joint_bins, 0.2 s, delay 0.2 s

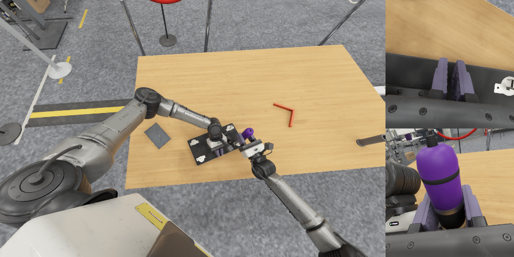R joints 45 42 -85 100 -108 -20 -19, 512 -60 925, 56 83 2, 83 -56 0, 36. L joints 59 23 -99 86 102 -50 105, 405 -13 794, -35 -53 -77, -83 55 0, 11. Torso joints 391. Base. Head 34 68. Camera 207 31 1514, 30 20 -93, 56 -83 0

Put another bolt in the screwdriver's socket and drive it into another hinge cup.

128 128 128 128 128 128 128 1 128 128 128 128 128 128 128 30 128 128 128 128 128 128
